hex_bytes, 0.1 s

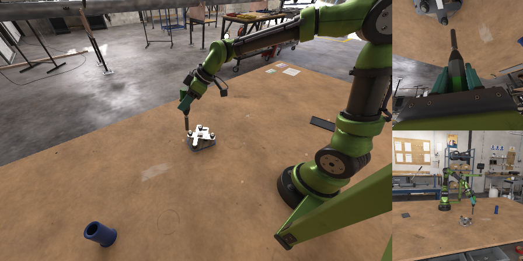R -49 319 467, -56 83 3, -7 0 -100, 38. Camera 550, 0 70 71, 100 0 0

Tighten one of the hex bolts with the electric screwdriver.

83E7C983881A7F780FA94
